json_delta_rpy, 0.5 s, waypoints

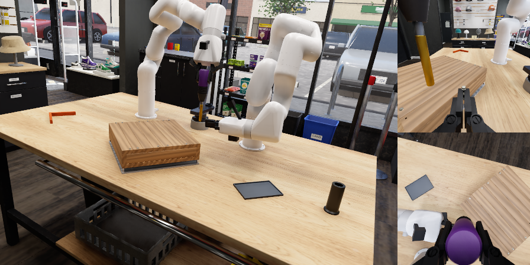R 350 195 345, 43 13 -89, 27 -96 -1, 36. L 304 224 150, 9 -99 -8, -100 -9 0, 2. Camera 1324 738 522, -82 -46 -34, -51 85 9

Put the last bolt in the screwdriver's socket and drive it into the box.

{"right": {"position": {"x": -48.5, "y": 3.2, "z": 21.5}, "rotation": {"roll": -0.4, "pitch": 0.0, "yaw": 3.6}, "grip": 0.01}, "left": {"position": {"x": 0.1, "y": 0.0, "z": 0.0}, "rotation": {"roll": 0.1, "pitch": 0.0, "yaw": 0.0}, "grip": 0.00}}
